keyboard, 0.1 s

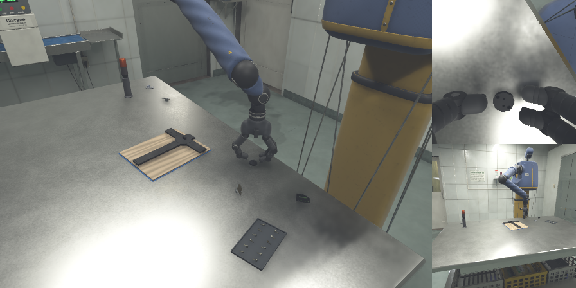R 147 652 913, 0 100 -3, 99 0 -11, 39, tips 0 -32 158, 15 30 160, -15 30 160. Base. Camera 669, 0 54 84, 100 0 0

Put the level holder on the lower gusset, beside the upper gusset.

> f2
